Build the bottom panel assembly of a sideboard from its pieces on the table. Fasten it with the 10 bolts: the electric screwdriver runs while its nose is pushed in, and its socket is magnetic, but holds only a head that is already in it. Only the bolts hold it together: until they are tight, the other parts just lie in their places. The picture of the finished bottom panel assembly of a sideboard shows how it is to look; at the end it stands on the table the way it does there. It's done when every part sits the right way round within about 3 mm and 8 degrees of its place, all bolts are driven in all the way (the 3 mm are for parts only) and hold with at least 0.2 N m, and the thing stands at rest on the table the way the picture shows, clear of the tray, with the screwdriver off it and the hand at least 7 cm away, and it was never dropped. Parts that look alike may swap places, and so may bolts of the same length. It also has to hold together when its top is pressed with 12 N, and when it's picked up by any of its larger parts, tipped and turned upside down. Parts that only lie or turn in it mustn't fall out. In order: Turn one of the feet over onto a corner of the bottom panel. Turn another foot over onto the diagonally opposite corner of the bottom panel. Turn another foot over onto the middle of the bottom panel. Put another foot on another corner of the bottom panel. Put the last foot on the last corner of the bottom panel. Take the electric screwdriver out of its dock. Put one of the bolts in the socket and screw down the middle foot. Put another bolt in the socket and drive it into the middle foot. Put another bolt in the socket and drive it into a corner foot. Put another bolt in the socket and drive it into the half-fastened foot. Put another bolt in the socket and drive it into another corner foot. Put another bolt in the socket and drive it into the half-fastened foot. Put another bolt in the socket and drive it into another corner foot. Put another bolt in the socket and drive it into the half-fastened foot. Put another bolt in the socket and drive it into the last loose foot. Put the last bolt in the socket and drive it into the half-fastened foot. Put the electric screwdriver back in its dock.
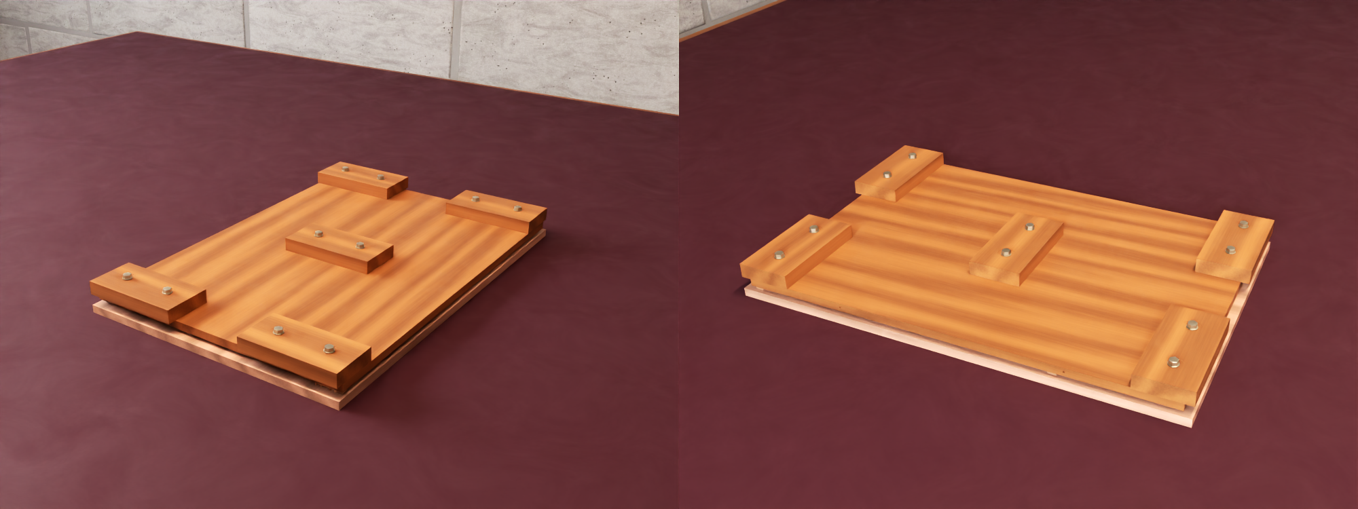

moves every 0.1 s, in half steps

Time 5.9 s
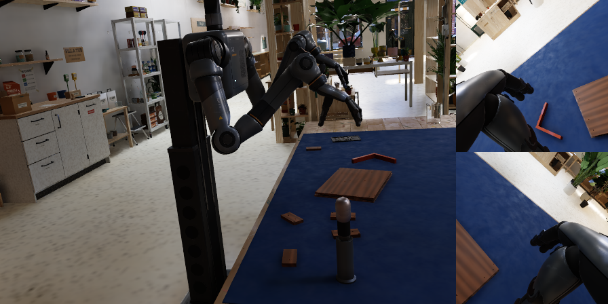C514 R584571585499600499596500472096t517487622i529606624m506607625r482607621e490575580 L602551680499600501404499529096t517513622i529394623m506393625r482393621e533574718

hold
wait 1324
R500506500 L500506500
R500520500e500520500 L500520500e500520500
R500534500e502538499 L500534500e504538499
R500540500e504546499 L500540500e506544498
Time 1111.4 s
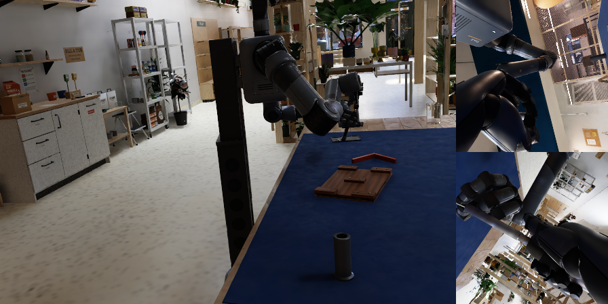C514 R640564687586521546451511587000t568595579i523531574m506527563r488525562e566565571 L631596683546505411575550542000t517459607i524448609m506456568r487458560e546584748

R504500494503522501500 Lt501497498i500502498
R501500497501518502500
R500498500501508502500
R499498503500498500500 Lt501498499
R500500504498492501500
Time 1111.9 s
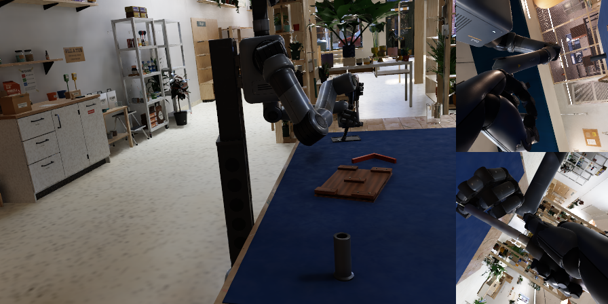C514 R641564687591521537461510591000t568595579i523531574m506527563r488525562e560572577 L631596683546505411575550542000t517459607i524448608m506456568r487458560e546584748

R500500504498490501500
R497500503500490500500
R496500501500490500500
hold
R499498498
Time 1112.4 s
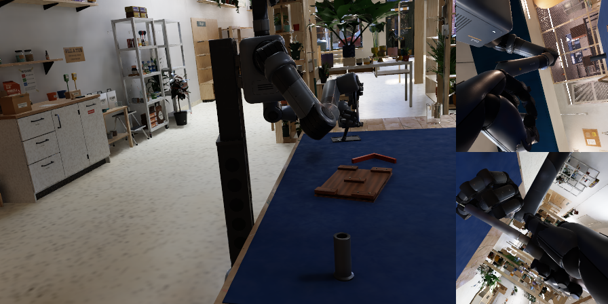C514 R640564688587521544453511588000t568595579i523531574m506527563r488525562e565567572 L631596683546505411575550542000t517459607i524448608m506456568r487458560e546584748

R499496498
R499494498
hold
R498496501
hold
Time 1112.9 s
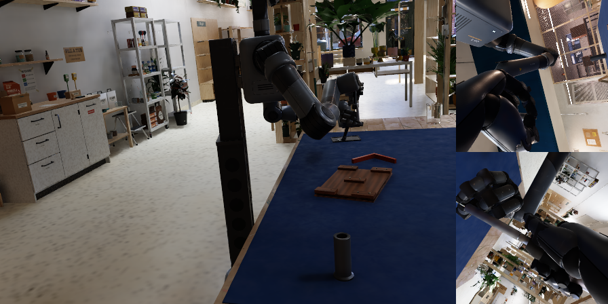C514 R640563687588521544454510588000t568595579i523531574m506527563r488525562e565566572 L631596683546505411575550542000t517459607i524448608m506456568r487458560e546584748

hold
hold
hold
hold
hold
hold
hold
hold
hold
hold
hold
hold
hold
hold
hold
hold
hold
hold
hold
hold
hold
Li500503498
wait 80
Li500504498
hold
hold
hold
hold
hold
hold
hold
hold
hold
hold
hold
hold
hold
hold
hold
hold
hold
hold
Lt502498500
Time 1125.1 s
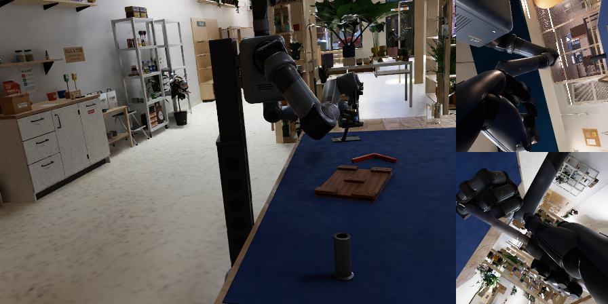C514 R640563687588520544453511588000t568595579i523531574m506527563r488525562e565566572 L631596683546505411575550542000t517459607i524448608m506456568r487458560e546584748

Li500502499
Lt500499500i500501500
Lt500501500i500499500
Lt500502500i500498500
Lt500503500i500498500
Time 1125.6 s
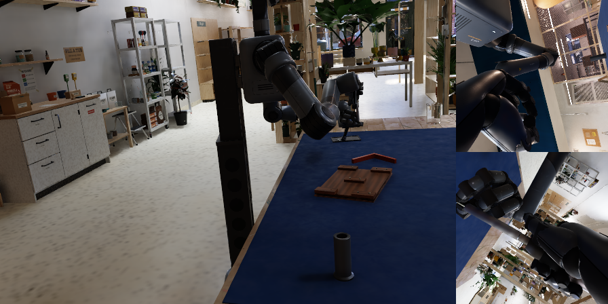C514 R640563687587520544453511588000t568595579i523531574m506527563r488525562e565566572 L631596683546505411575550542000t517459607i524447609m506456568r487458560e546584748

Lt500503500i500497500
Lt500507500i501493500m500500503r500501503
Lm500500505r500501504
Lt500505500m500500505r500501505
Lm500500504
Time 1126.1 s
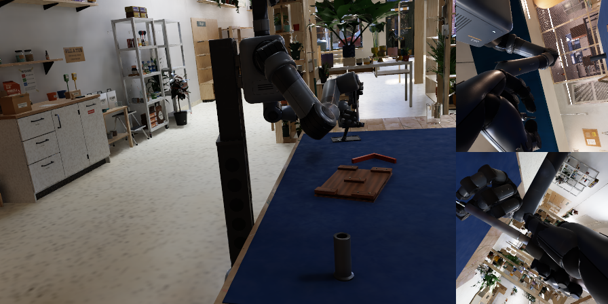C514 R640563687587521544453510588000t568595579i523531574m506527563r488525562e565566572 L631596683546505411575550542003t517467607i525440609m506456572r487460564e546584748

Lt501502500r500500502
R500498500 Lr500500501
Lr500500501
hold
hold
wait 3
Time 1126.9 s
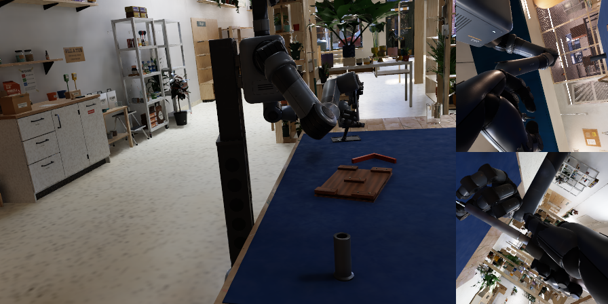C514 R640563687587521544453510588000t568595579i523531574m506527563r488525562e565566572 L631596683546505411575550542005t518469607i525439609m506456575r487460566e546584748

hold
R497496499
R497490499 L498500501
R497480499 L497502503
R501472497 L495502510t500497500i500503500
R511466496501504502500 L494504530503498503500t500497499i500503499
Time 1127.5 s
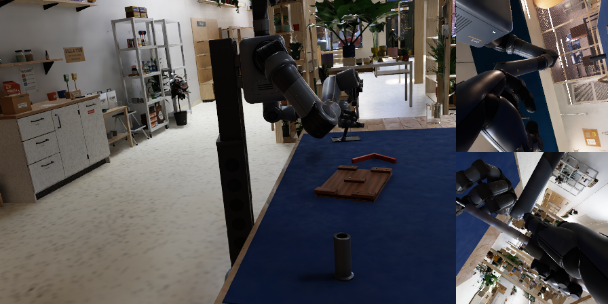C514 R640559687587521544453510588000t568595579i523531574m506527563r488525562e566565572 L630597684546505411575550542004t518468607i525440609m506456575r487460566e545584749

R525462493501508502500 L493506550505496509500t501490496i499509495m500500498r500500498e482492531
R544458487499512503500 L494510562508492516500t503482491i499516490m500500497r500500497
R562458483499516503500 L496516572512490521500t503479489i498518488m500500497
R574458480499520503500 L500520579514488525500t502484492i499513492m500500497r500500497
R579462478499524503500e534504538 L502524585515486528500t502487494i499512493m500500497r500500497
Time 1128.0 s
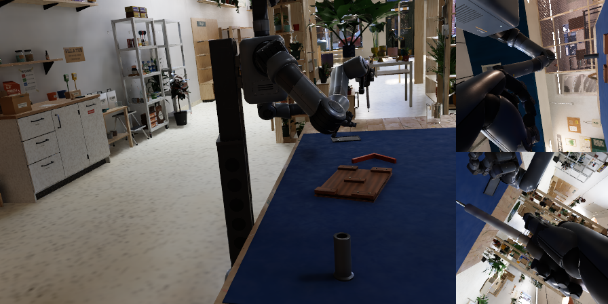C514 R653549683592522533464510593000t568595579i523531574m506527563r488525562e574563575 L629600701551521416563557553000t518458604i524448605m506456571r487460563e539581757

R572470475499528503500 L505522586516486530500t499505503i500496503m500500504r500500504
R556484474499528503500 L509518584518486530500
R536498471499530503500 L510520582518484530500t500506503r500500504e492476541
R516512468501532502500 L509522580518484530500r500500501
R490530468501532502500 L507522579516486530500i500499501
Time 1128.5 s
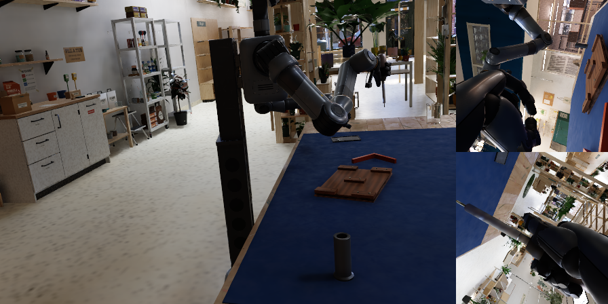C514 R667546675597524508490510599000t568595579i523531574m506527563r488525562e576569585 L631607724552548429538562569000t517463607i525444608m506456575r487460567e536575767

R469546469499532503500 L507520579515486528500
R453556471500530504500 L507522579518484530500
R443558475499526503500 L507524581518484530500
R435564482499522503500 L508524583518486530500e511470534
R429566487501518502500 L509524584518486530500
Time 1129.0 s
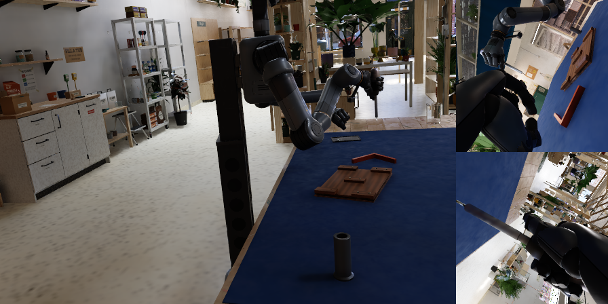C514 R657559667595526485512510599000t568595579i523531574m506527563r488525562e556581591 L632613744545569443513558580000t517464608i525444609m506456575r487460567e537568776

R422568487501516502500 L508522583518486530500
R419570484499516503500 L507522581518486530500
R420570486499514503500e377506519 L509520580518484530500
R422570487499514503500 L512522581518484530500
R425568488501514502500 L513522585518486530500
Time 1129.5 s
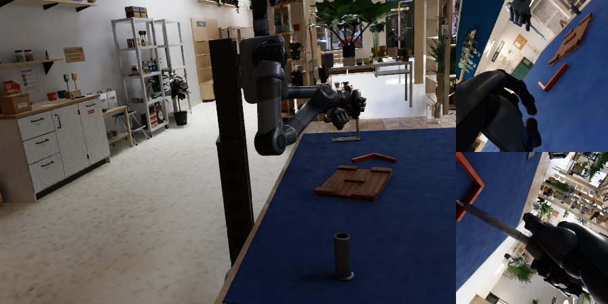C514 R635580662591528471527511596000t568595579i523531574m506527563r488525562e524584595 L634621769527588462484544589000t517464608i525444609m506456575r487460567e544561782

R429566488500514500500 L511524586518486530500
R440566489498512501500 L512522583518486530500e549472516
R452564493499508503500 L510524577517486528500
R469554497501504502500 L510528567516488524500
R484544498500504500500 L509530552514490520500
